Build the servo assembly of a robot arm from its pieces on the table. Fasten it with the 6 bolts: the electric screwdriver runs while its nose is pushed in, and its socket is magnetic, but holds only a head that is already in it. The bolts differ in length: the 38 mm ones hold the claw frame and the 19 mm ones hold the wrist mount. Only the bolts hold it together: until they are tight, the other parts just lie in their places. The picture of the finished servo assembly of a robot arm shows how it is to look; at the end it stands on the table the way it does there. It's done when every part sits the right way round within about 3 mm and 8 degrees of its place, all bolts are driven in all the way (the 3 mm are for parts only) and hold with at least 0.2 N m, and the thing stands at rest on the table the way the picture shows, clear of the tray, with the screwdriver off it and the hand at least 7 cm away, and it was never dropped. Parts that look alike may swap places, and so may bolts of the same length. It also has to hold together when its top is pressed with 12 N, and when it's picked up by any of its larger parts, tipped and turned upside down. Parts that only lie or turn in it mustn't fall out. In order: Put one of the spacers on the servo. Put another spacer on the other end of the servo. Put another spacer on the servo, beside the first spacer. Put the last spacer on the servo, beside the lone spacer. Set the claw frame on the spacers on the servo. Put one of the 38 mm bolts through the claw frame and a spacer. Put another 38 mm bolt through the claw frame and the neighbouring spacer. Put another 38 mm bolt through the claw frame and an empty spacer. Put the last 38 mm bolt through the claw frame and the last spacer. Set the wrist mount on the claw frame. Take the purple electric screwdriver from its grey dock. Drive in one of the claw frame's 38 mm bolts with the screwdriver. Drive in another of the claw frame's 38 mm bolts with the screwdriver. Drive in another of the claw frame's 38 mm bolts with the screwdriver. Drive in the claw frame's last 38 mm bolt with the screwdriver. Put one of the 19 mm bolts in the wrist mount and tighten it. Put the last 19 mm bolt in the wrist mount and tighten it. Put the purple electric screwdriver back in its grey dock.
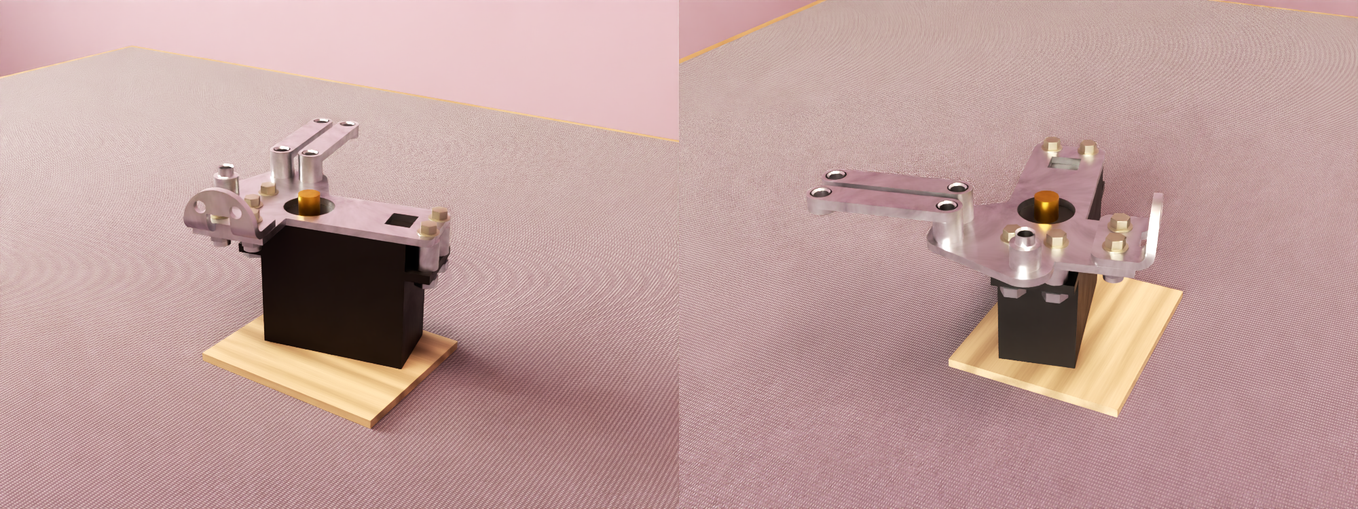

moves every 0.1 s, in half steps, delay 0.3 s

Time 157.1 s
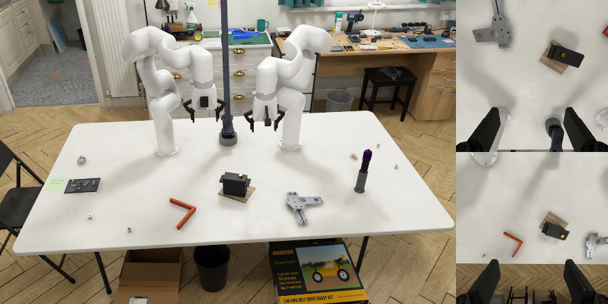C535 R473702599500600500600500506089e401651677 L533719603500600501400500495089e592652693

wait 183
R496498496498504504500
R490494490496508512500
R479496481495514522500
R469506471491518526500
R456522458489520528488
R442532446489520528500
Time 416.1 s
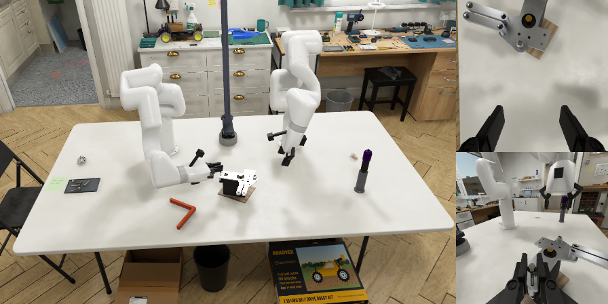C535 R485752585590512542542503409014e411667628 L553746589471596498495500600079e575651690

hold
hold
R500498500
hold
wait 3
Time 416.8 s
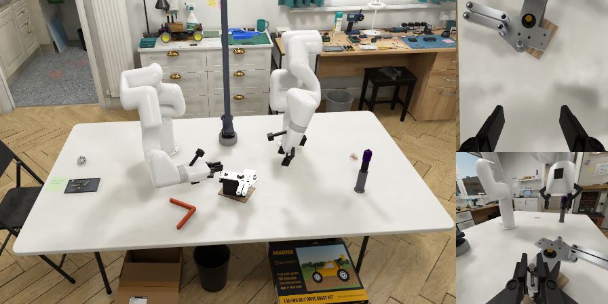C535 R485752585590512542542503409014e411666628 L553746589471596498495500600079e575651690

R500502500
hold
R500504500
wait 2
R500502500
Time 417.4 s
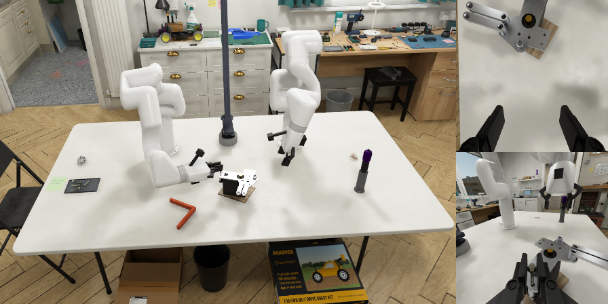C535 R485752585590512542542503409014e411667628 L553746589471596498495500600079e575651690

R500504500
R500504500
R500506500
R500500500
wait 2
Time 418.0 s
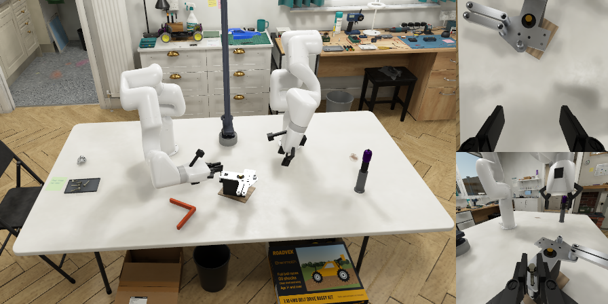C535 R485753585590511543542503410014e411667628 L553746589471596498495500600079e575651690

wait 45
R498496500
hold
R500496500
hold
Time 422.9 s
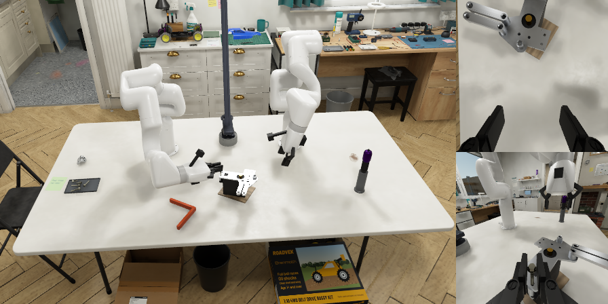C535 R484752585590512542542503409014e411667628 L553746589471596498495500600079e575651690

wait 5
R502500500
R502502500
hold
R500502500
R500502500
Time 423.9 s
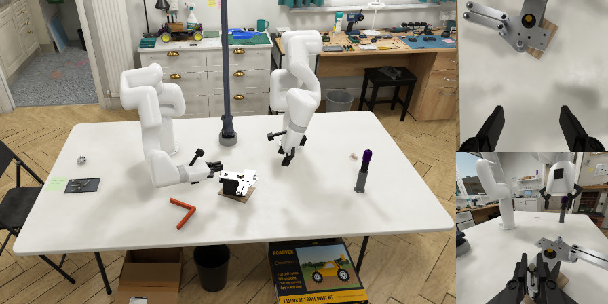C535 R485752585590512542542503409014e411666628 L553746589471596498495500600079e575651690

R500504500
R500504500
hold
R500504500
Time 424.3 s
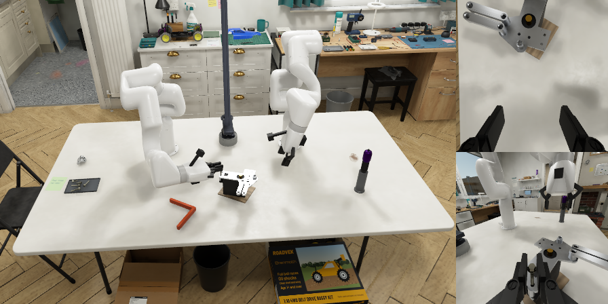C535 R485752585590512542542503409014e411667628 L553746589471596498495500600079e575651690

R500506500
R500500500
hold
hold
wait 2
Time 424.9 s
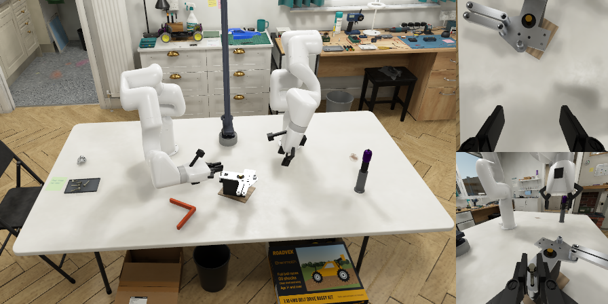C535 R485752585590512542542503409014e411667628 L553746589471596498495500600079e575651690

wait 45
R500496500
hold
hold
hold
hold
hold
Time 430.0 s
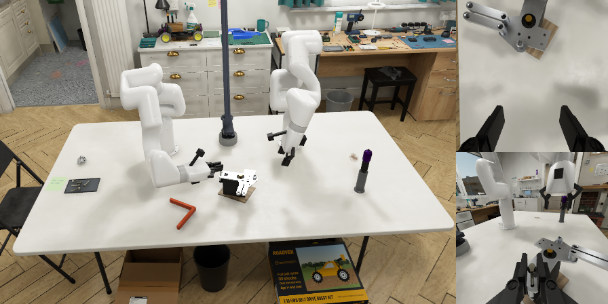C535 R485752585590512542542503409014e411666628 L553746589471596498495500600079e575651690

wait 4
R502502500
R502504502
hold
R500502500
R500504500
hold
R500500500
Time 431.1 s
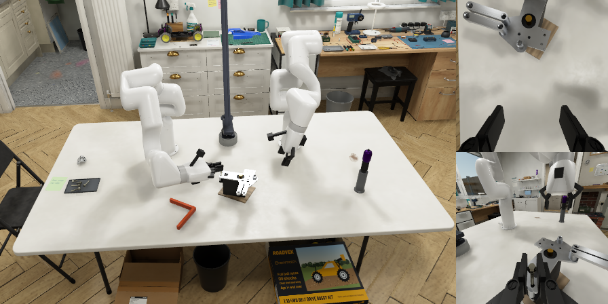C535 R485752585590512542542503409014e411667628 L553746589471596498495500600079e575651690

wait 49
R498498500
R498498500500500498500
R496498498500500492500
R496500498500500490500
R496500498
hold
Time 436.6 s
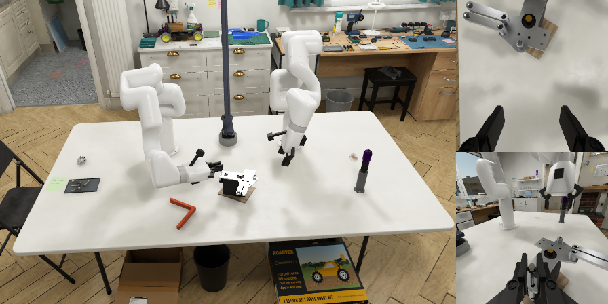C535 R485752585590510542542502409014e410667627 L553746589471596498495500600079e575651690

R500500500500500498500
hold
hold
hold
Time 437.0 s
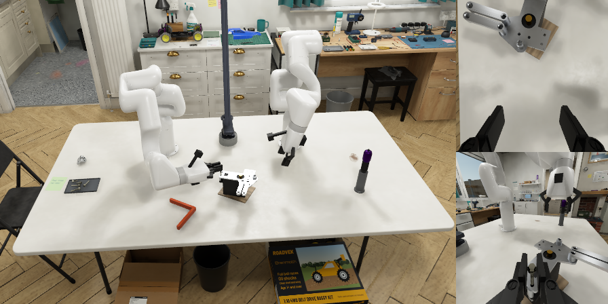C535 R484752585590507542542501409014e410668626 L553746589471596498495500600079e575651690

hold
R500502500
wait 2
R500502500
hold
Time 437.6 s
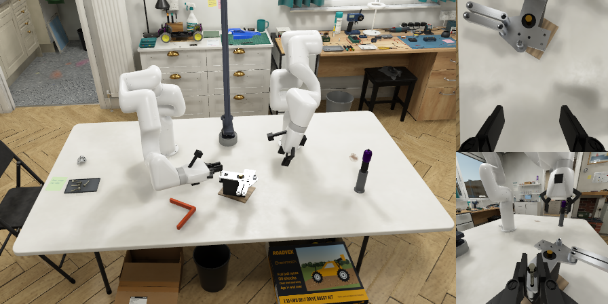C535 R484753585590507542542500409014e410668626 L553746589471596498495500600079e575651690

R500502500
R500504500
hold
R500500500
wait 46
R500498502
R500496502
hold
hold
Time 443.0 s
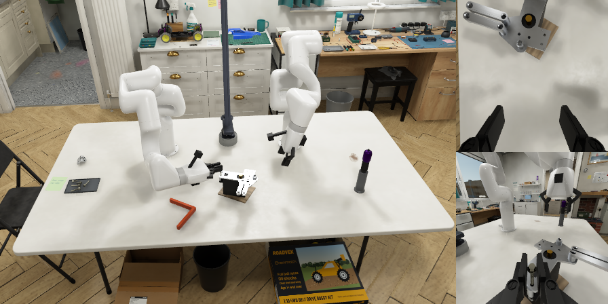C535 R484753585590507542542500409014e410668626 L553746589471596498495500600079e575651690

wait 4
R500498500
hold
hold
R500502500
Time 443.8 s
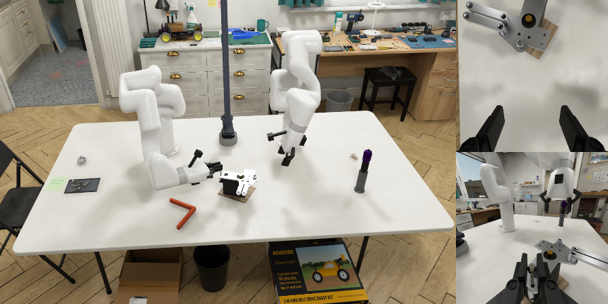C535 R484752585590507542542501409014e410668626 L553746589471596498495500600079e575651690

hold
R502502500
R502502500
R502502502
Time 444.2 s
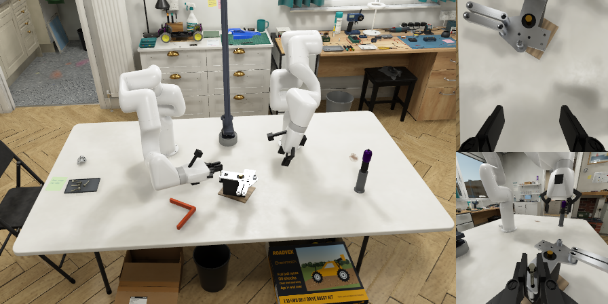C535 R484752585590507542542500409014e410668626 L553746589471596498495500600079e575651690

R500502502
R500502502
R500504500
hold
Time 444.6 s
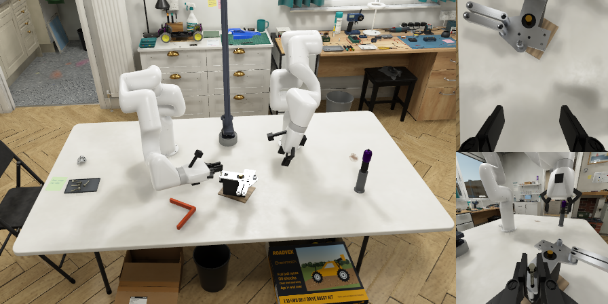C535 R484753586590507542542500409014e410668626 L553746589471596498495500600079e575651690

R500500500
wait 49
R500496500
hold
hold
R502500498
hold
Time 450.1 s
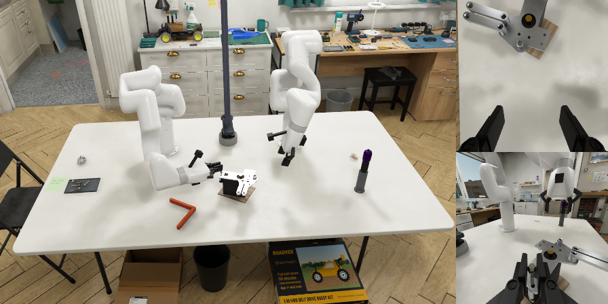C535 R484752586590507542542500409014e410668626 L553746589471596498495500600079e575651690

hold
R502500500
hold
hold
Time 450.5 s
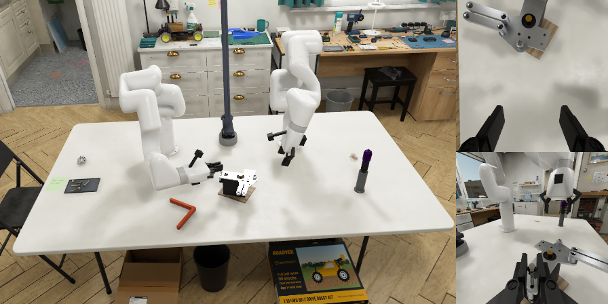C535 R485752585590507542542500409014e410668626 L553746589471596498495500600079e575651690

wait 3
R500502500
R500504500
hold
R500502500
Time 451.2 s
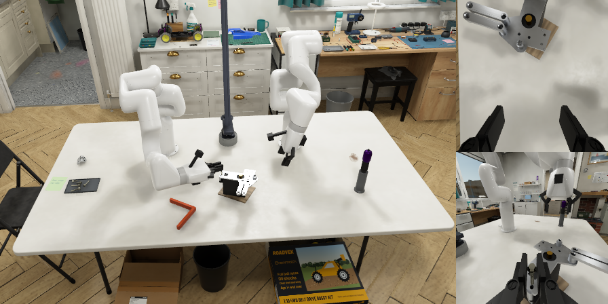C535 R485752585590507542542500409014e410668626 L553746589471596498495500600079e575651690

hold
R500504500
hold
R500500500
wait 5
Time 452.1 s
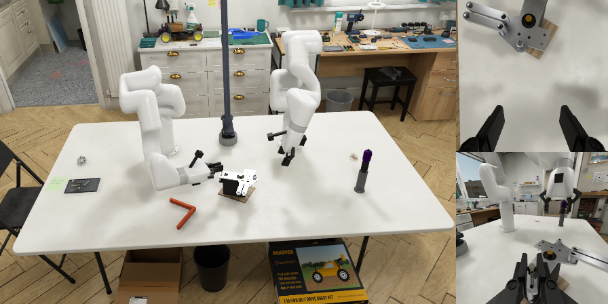C535 R485753585590507542542500409014e410668626 L553746589471596498495500600079e575651690

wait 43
R500498500
R500496502
R500496502502500498500
R498498500502500496500
R498502498504500494500
R498500500504500492500
R498502502504500492500
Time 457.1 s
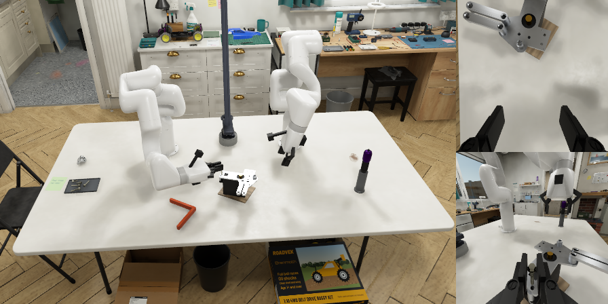C535 R485752586591505542542501409014e410669626 L553746589471596498495500600079e575651690

hold
hold
hold
hold
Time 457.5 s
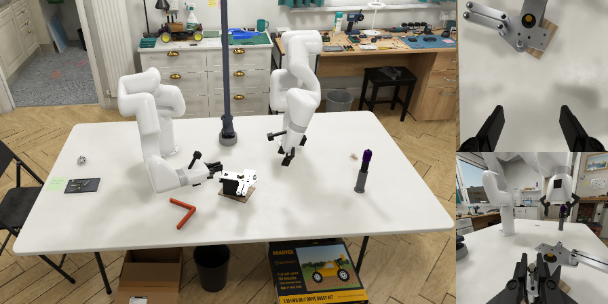C535 R484752586591500542542501409014e409671624 L553746589471596498495500600079e575651690

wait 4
R500502500
hold
R500504500
hold
R500502502
R500504502
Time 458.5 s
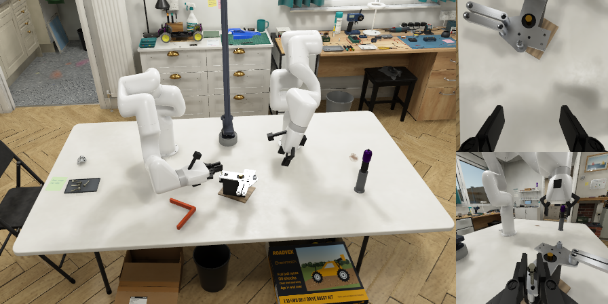C535 R484753586591500542542501409014e409671623 L553746589471596498495500600079e575651690

R500504500
R500500500
hold
hold
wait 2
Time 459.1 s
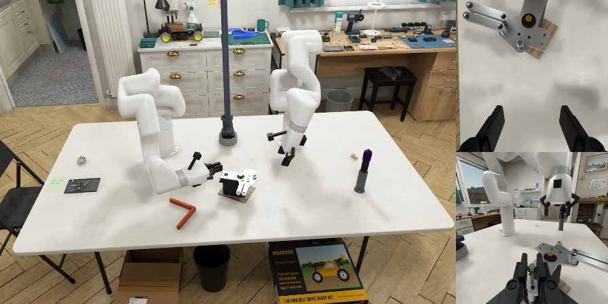C535 R484753586591500542542501409014e408671623 L553746589471596498495500600079e575651690

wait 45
R500498500
R500496500498500502500
R502496500498500504500
R502496500498500506500
R502498500496500506500
R502498498496500506500
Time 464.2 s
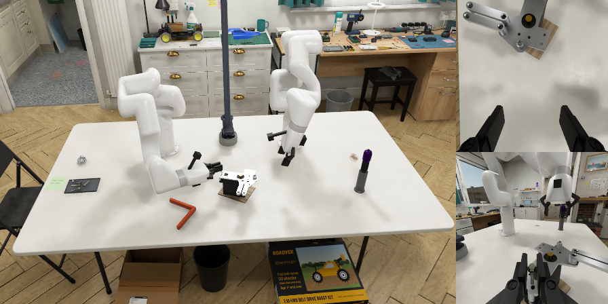C535 R484752585591502542542500409014e409670624 L553746589471596498495500600079e575651690

R502500500496498506500
R500498500498500506500
R500498500498500504500
hold
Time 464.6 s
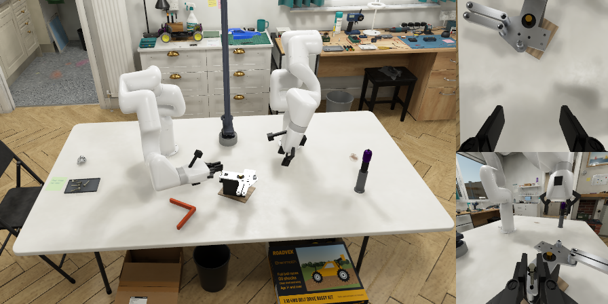C535 R485752585590506542542500409014e410668626 L553746589471596498495500600079e575651690

hold
hold
hold
hold
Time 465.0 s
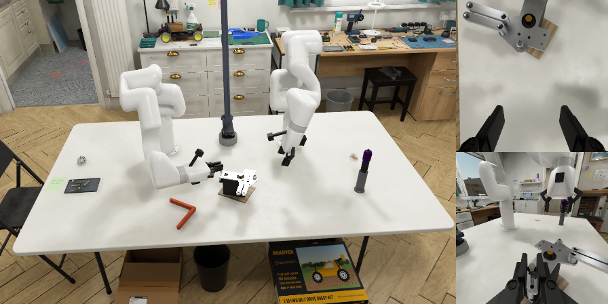C535 R485752586590509542543500410014e410667627 L553746589471596498495500600079e575651690

R500502500
hold
R500502500
R500502500
R500504500
R500504500
R502504500
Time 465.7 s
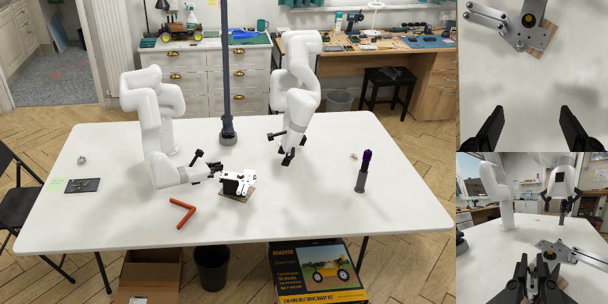C535 R485752586590509542543500410014e410668627 L553746589471596498495500600079e575651690

R500504500
R500500500
hold
hold
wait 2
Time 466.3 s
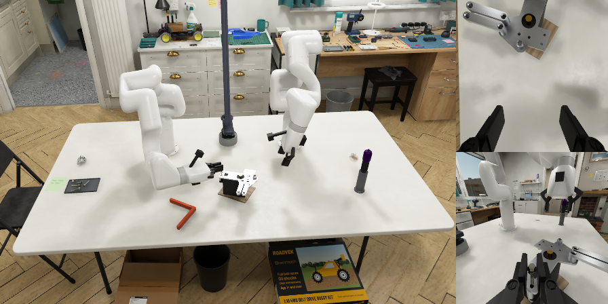C535 R485753585590509542543500410014e410668627 L553746589471596498495500600079e575651690

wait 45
R500498500
R500496500500500498500
R498498500502500496500
R498500500504500492500
R498500500506500490500
R500498500504500492500
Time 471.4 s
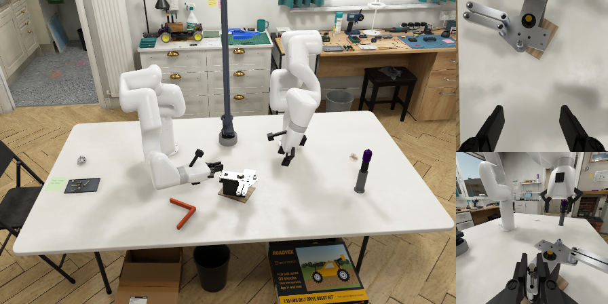C535 R485752586590507542543500410014e410668626 L553746589471596498495500600079e575651690

R500500500502500496500
hold
hold
hold
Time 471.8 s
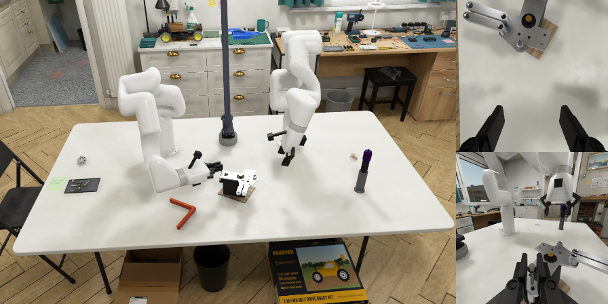C535 R485752586591501543543500409014e409670624 L553746589471596498495500600079e575651690

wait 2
R498502500
hold
R498502498
R500502498
R500504500
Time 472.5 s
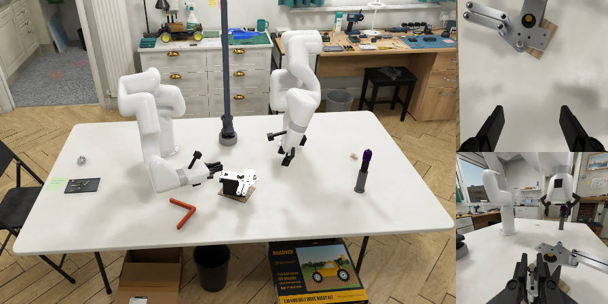C535 R484752586590501543543500409014e409670624 L553746589471596498495500600079e575651690

hold
hold
R500504502
hold
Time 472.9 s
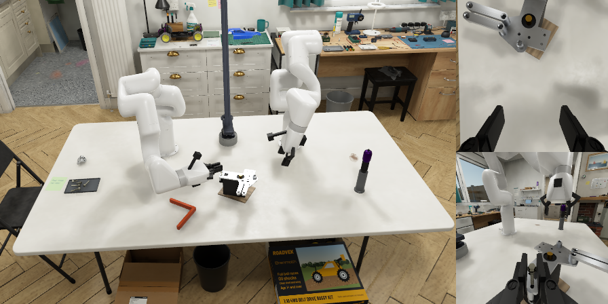C535 R484753585591501542542500409014e409671623 L553746589471596498495500600079e575651690

R500500500
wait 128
R500498502498500502500
R500496502498500506500
R502494502494500512500
R502496502493500518500
R502498502493500516500
